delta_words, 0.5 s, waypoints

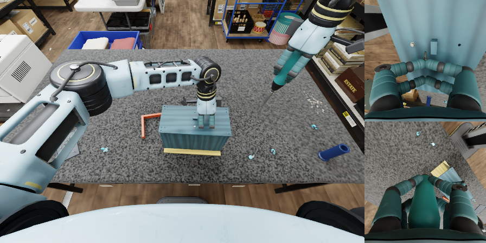R 289 279 332, 1 100 0, -71 0 -71, 8, tips 21 -11 129, 19 13 129, -19 7 128, -19 -8 128. L 97 493 295, 13 97 -22, 13 20 97, 0, tips 19 6 109, 19 -6 109, -19 -6 110, -19 6 110. Base. Head 0 58. Camera 1437, 0 85 53, 100 0 0

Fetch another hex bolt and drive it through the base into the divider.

R up 1 close 8t497522488i500467478m500472479r500528480 L left 1 up 6 near 1t500497497i500505496m500506495r500494495 B500500500
